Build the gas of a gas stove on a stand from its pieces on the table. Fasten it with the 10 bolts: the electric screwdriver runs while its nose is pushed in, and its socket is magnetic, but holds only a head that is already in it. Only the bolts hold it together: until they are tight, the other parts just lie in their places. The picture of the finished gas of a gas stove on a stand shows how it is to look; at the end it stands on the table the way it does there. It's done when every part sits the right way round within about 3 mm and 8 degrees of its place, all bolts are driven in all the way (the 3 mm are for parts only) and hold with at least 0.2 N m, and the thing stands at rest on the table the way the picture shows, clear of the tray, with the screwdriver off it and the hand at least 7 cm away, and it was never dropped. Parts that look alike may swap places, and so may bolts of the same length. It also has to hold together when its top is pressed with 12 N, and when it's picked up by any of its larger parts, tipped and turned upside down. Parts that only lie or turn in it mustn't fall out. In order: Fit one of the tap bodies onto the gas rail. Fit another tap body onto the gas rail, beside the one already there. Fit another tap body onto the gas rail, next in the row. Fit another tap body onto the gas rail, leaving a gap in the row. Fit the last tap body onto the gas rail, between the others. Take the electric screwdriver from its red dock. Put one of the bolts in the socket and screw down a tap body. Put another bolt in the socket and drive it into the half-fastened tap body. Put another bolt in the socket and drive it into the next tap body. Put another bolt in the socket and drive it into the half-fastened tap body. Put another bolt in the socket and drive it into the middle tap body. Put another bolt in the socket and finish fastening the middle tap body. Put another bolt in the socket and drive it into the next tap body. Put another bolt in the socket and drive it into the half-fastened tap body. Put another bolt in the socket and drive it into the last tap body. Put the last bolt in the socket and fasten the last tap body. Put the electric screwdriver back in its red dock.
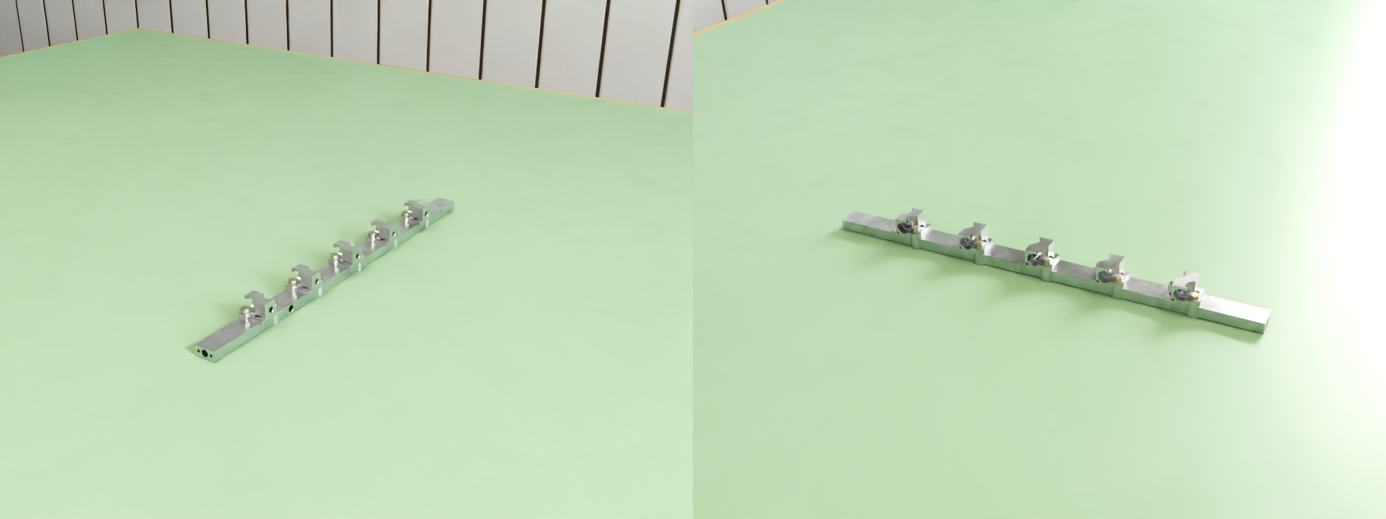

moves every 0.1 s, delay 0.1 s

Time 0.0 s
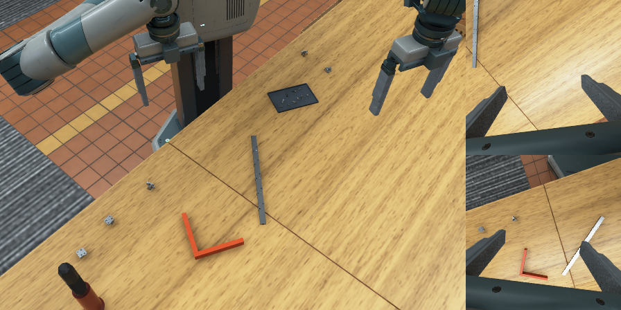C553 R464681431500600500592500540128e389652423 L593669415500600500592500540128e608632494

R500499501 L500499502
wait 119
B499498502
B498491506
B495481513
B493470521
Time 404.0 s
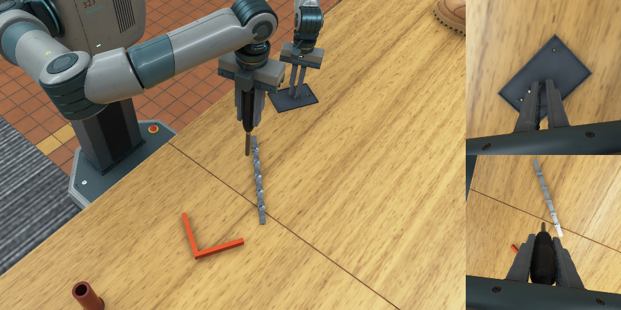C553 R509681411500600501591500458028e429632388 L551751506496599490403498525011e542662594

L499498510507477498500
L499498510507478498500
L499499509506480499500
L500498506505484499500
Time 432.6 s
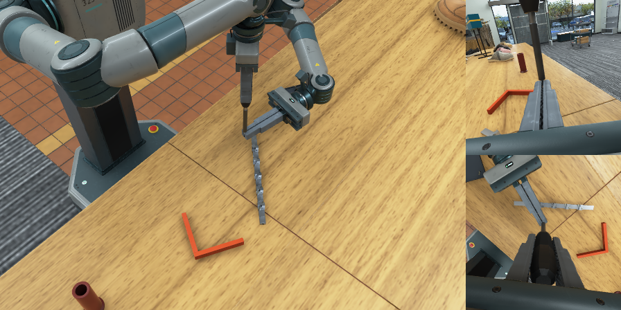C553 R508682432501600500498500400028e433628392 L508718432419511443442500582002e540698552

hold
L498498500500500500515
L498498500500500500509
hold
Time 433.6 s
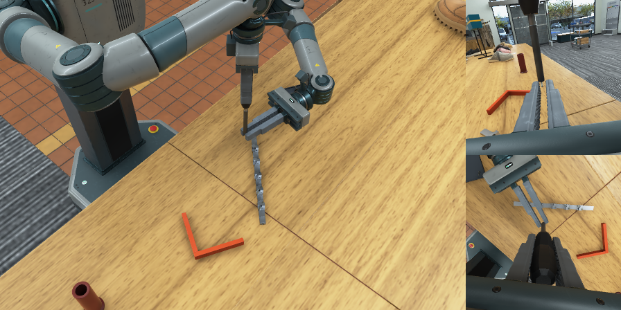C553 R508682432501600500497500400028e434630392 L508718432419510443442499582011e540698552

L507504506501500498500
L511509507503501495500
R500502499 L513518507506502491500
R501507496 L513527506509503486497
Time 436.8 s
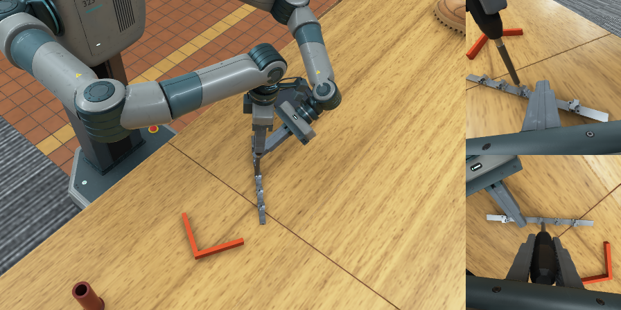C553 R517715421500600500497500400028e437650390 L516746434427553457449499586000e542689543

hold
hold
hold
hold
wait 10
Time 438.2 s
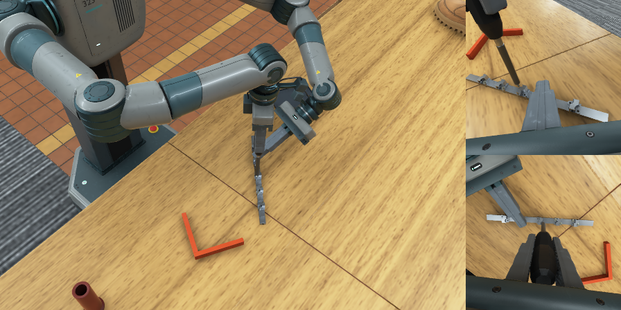C553 R517715421500600500497500400028e437650390 L516746434427553457449499586000e542689543

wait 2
R499499501
R499501502
R499502502
R499503501
R498503501
R498504501
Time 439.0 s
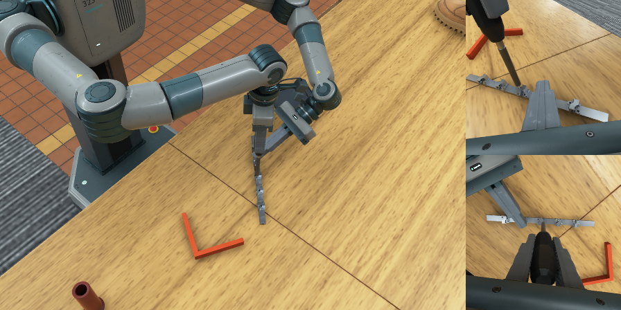C553 R517716421500600500497500400028e437651391 L516746434427553457449499586000e542689543

hold
R498501500
hold
hold
hold
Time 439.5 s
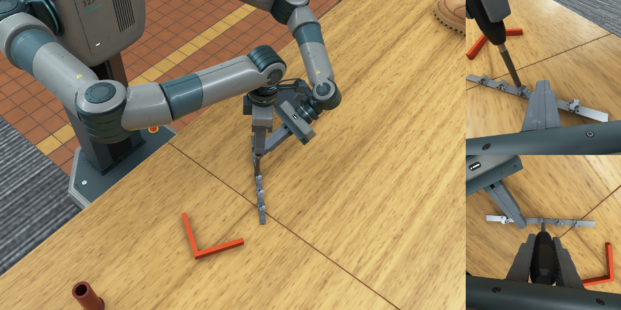C553 R517717421500600500497500400028e437651390 L516746434427553457449499586000e542689543

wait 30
R497500498
hold
R499499498
R500499499
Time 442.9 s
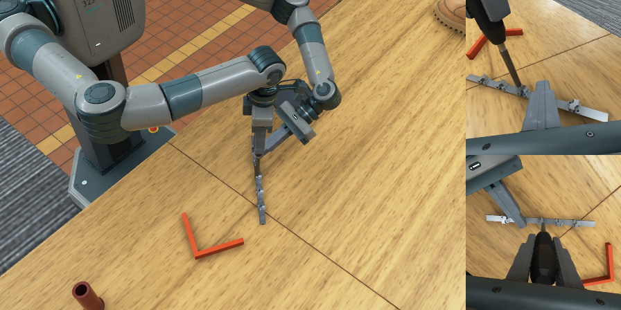C553 R517717421501600501498501400028e437652390 L516746434427553457449499586000e542689543

R500499502
R498498503
R496498501
R497498499
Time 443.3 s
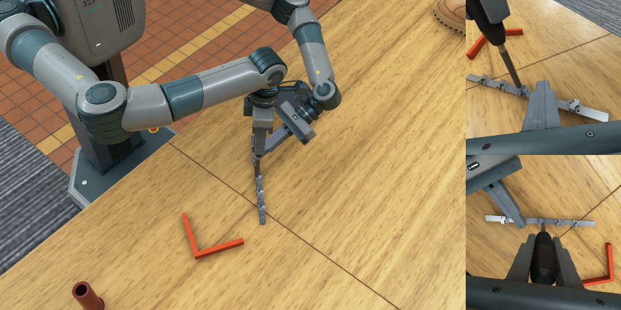C553 R517717421500600500497500400028e438652390 L516746434427553457449499586000e542689543

hold
R500499499
hold
hold
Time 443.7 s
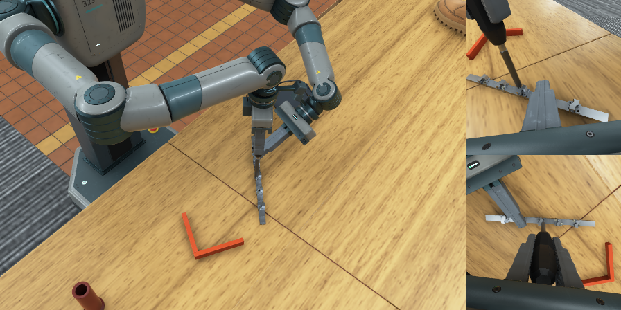C553 R517717421500600500497500400028e437652390 L516746434427553457449499586000e542689543

hold
hold
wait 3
R499501501
R499504501
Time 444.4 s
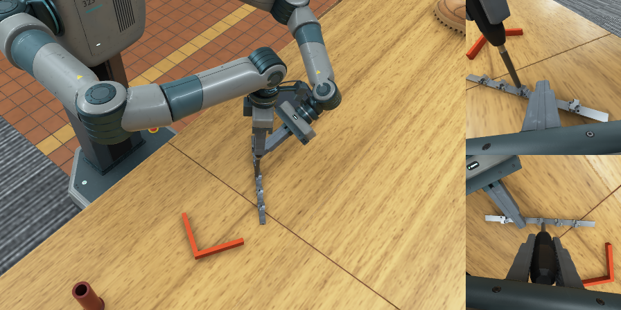C553 R517718421500600500497500400028e437652390 L516746434427553457449499586000e542689543

R499507501
R499508500
R499507500
R499507500 L499500500
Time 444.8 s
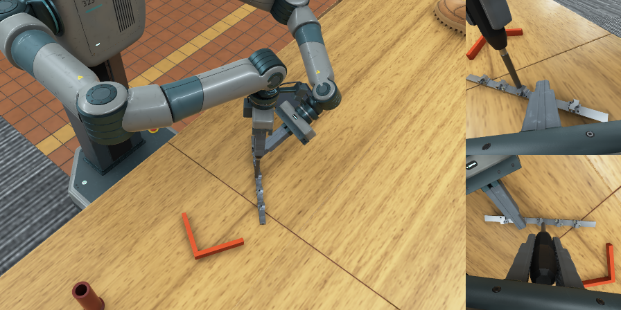C553 R517719421500600500497500400028e438652391 L516746434427553457449500586000e542689543

hold
R499505500
hold
hold
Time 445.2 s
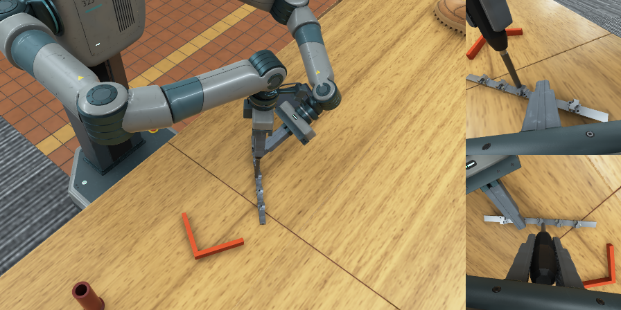C553 R517720421500600500497500400028e438653391 L516746434427553457449499586000e542689543

R498504500
hold
L499500501
L499502502
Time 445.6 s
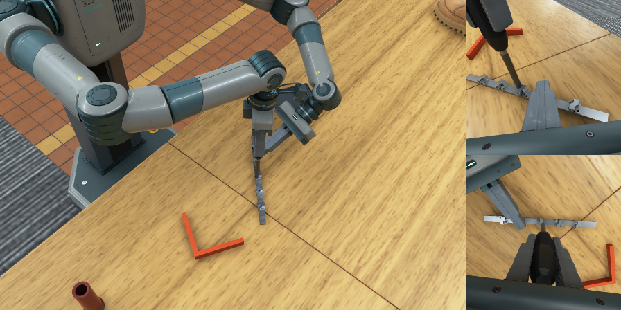C553 R517720421500600500497500400028e438653390 L516746434427553457449499586000e542689543

L500503502
L500504502
L500504501
L499504501
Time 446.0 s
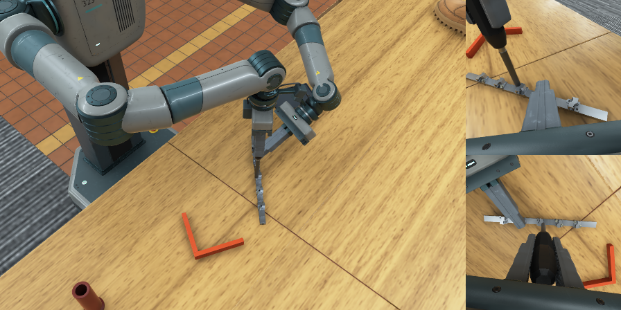C553 R517720421500600500497500400028e438653390 L516747435427553457449499586000e542690543

L498503501
L498502501
L498503501
L498504501
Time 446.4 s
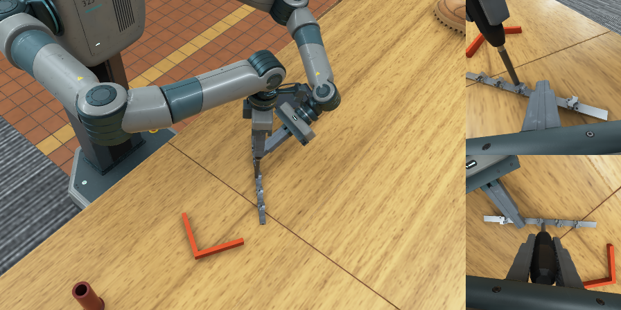C553 R517720421500600500497500400028e438653390 L516748435427553457449500586000e541690543

R498504500 L498506500
R498504499
L499507500
L499507501
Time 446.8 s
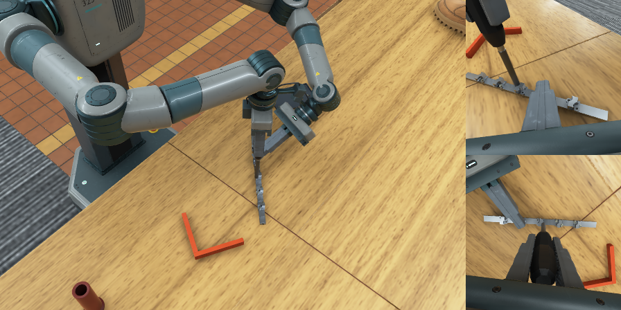C553 R517720421501600500498500400028e437653390 L516748435426552457449500586000e541691543

R499504499
R500504499
hold
hold
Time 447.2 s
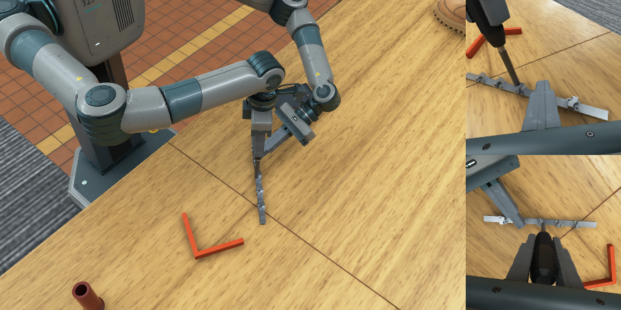C553 R517720421500600500498500400028e437654390 L516748435426552456449500586000e541691543

hold
hold
R499504500
hold
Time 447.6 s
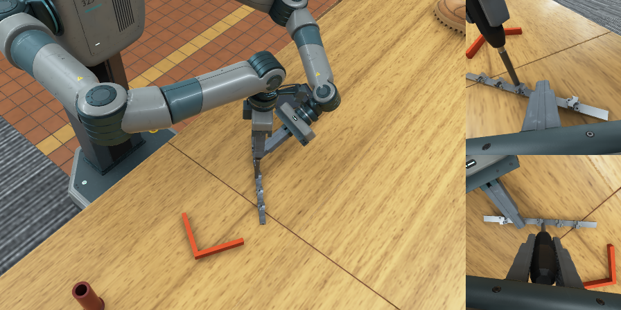C553 R517720421500600500498500400028e438654390 L516748435426551456449500586000e541691543

hold
hold
hold
hold
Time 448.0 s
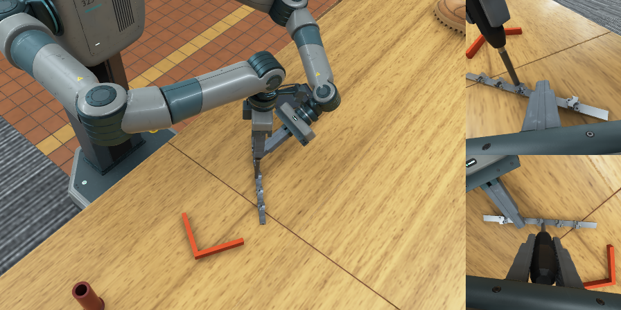C553 R517720421500600500498500400028e438654390 L516748435426551456449500586000e541691543

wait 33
R499502500
R499500500
R499498499
R499496499
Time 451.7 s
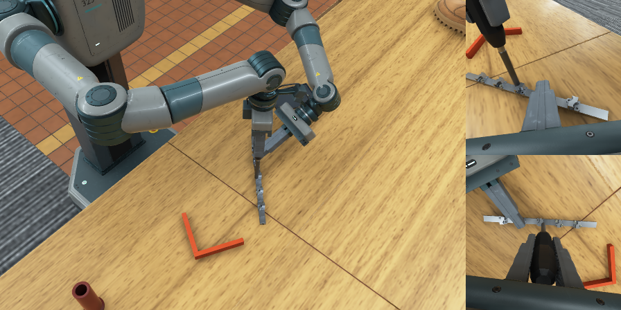C553 R517720421500600500497500400028e438654390 L516748435426551456449500586000e541691543

R499495499
R499494500
R499492500
R499490500
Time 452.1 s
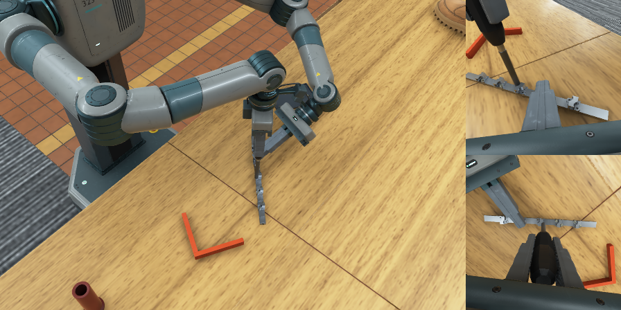C553 R517719421500600500497500400028e437653390 L516748435426551456449500586000e541691543

R499488500 L498505501
R500485500 L498502501
R500477501 L499496501
R501467503 L499488502
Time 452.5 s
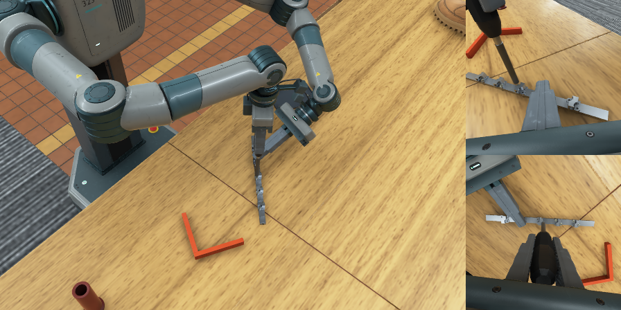C553 R517716421500600500497500400028e437651390 L516748435426552457449500586000e541691543

R501457506 L502481506503499498500
R503449510 L505476513506497498514
R504442512 L513480525511494496506
R507438513 L521486537516492495493e510467526
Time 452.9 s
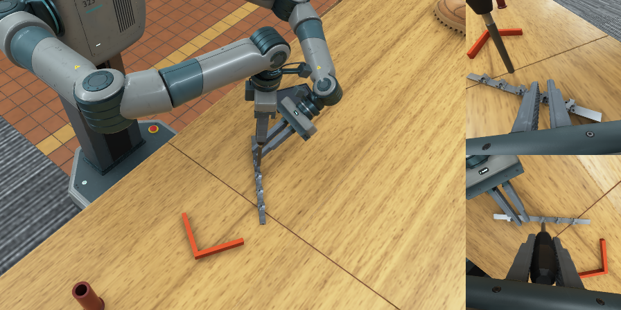C553 R518704423500600500497500400028e438645392 L517743437428555457448497585014e543688545

R507439512 L530493548521488494500
R507445512 L536498555525485492504
R504456509 L539501559527482491500
R503469506 L540502561529480490500e506458534
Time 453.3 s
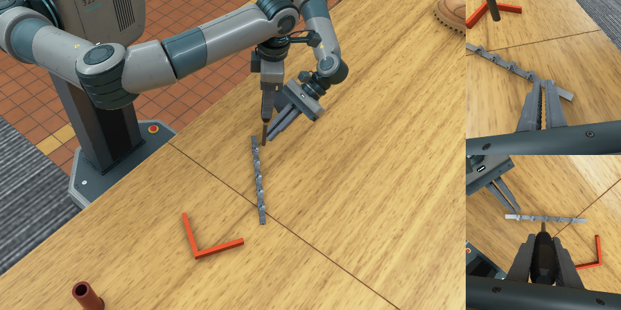C553 R521686426500600500497500400028e441635397 L526741451437567462437484576007e546677555

R500481503e504490509 L540502562529477489500
R499490501 L541502562529475487500
L541503561528474486500
L539504560527473485500
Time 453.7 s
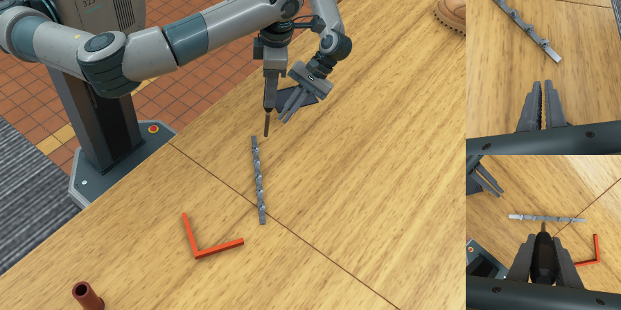C553 R521680427500600500498500400028e442630401 L539742470454584471419472551007e547664567

L537504557525471484500
L535503554524470483500
L531502550521470482500
L526502546519470481500
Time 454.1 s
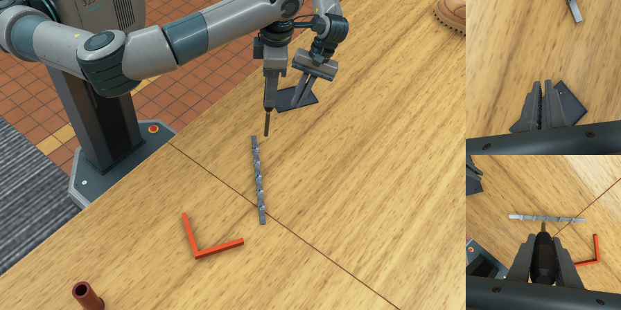C553 R522680427500600500498500400028e442630401 L550743487475595484404477517007e546654576

L520505540516473482500
L515510533513477485500
L511514523509483489500
L507517514506489492500
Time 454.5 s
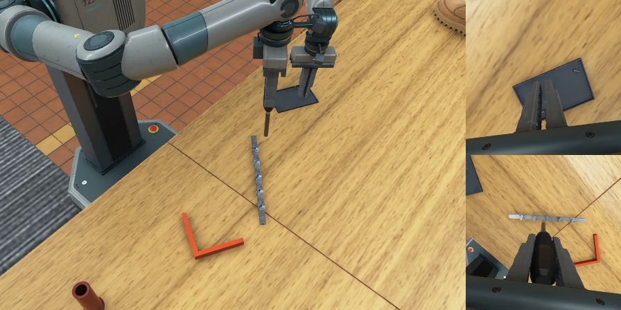C553 R521680427500600500498500400028e442630401 L557745499494600496401494487007e545648580

L504516507
L501513503
L500508501501499499500
hold
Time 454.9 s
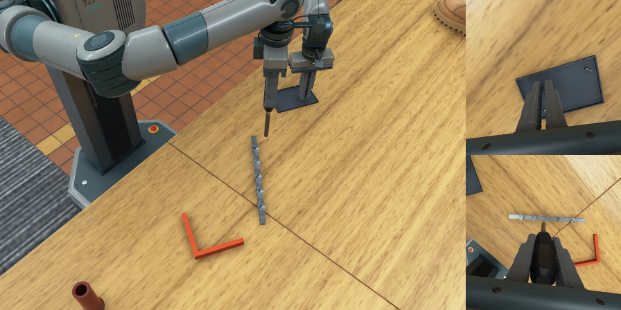C553 R522680427500600500497500400028e442630401 L559750502500600500402500480007e545649579

hold
hold
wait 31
L498501500
L498503501
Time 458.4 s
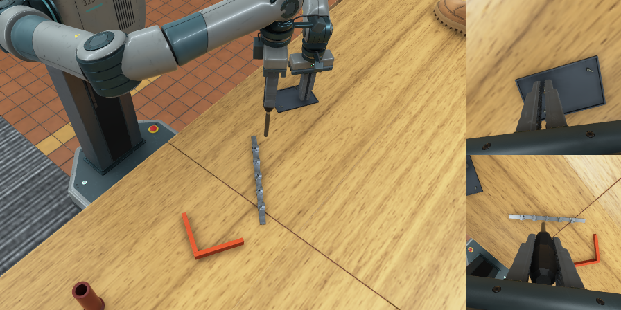C553 R521680427500600500497500400028e442630401 L559751502500600500402500480007e545650579

L497507501
L497508501
L497508500
L498505500
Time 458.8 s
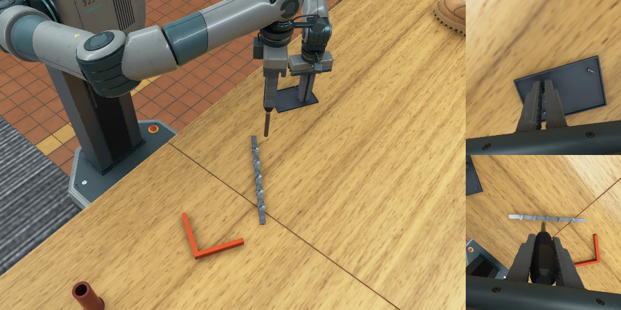C553 R521680427500600500497500400028e442630401 L558753502500600500402500480007e546651579

hold
L499501500
L499500500500500500493
hold
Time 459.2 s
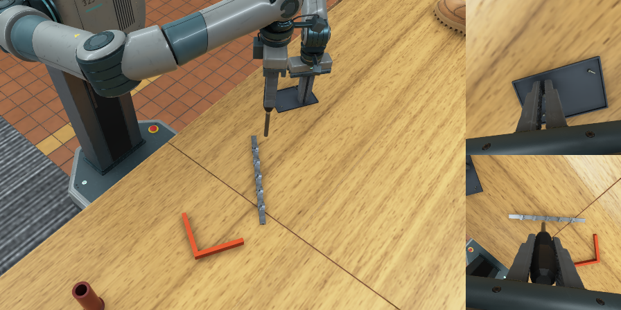C553 R521680427500600500497500400028e442630401 L558755502500600500402500480007e546651579

hold
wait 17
L498499500
L498496500e500496497
R498499499 L498491500
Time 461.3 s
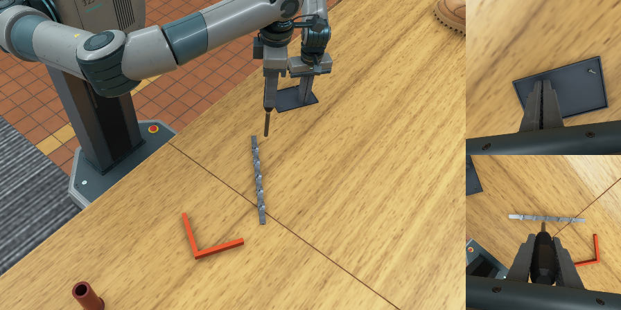C553 R521680427500600500497500400028e442630401 L558755502500600500402500480002e546651579

L498483499500499500500
R497498499 L497476495499497502500
R497498499 L494472490497492505500
L490472483496486509500
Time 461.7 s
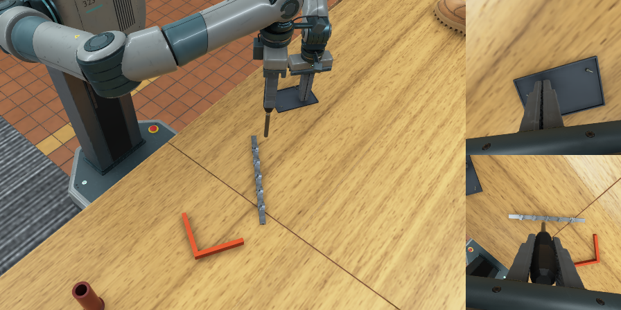C553 R521680427500600500497500400028e442630401 L558751502499600500402499479002e545649579

R498499499 L485476475494479514500
L481481467493474518500
L477484461492470522500
L476485458493467524500e503511486
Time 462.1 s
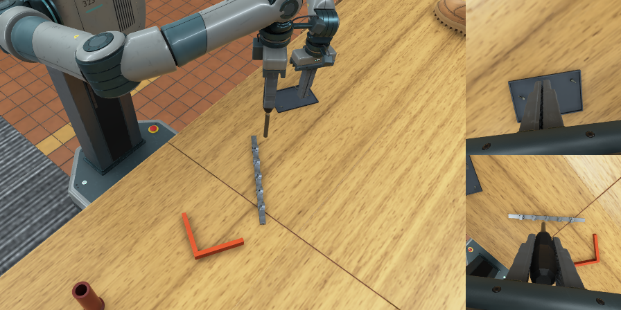C553 R521680427500600500497500400028e442630400 L555744495488599494409486462002e545648578

L477485457494466526500
L478485456496467528500
L478484453498468529500
L478484452500469530500
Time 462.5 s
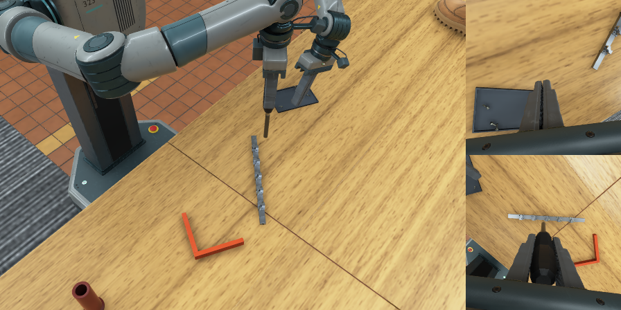C553 R521681427500600500497500400028e442631400 L548740483467592479434462436002e546652575

L478482450501470531500
L477482451503471533500
L476483452504472534500
L476483454506474535500e500524470
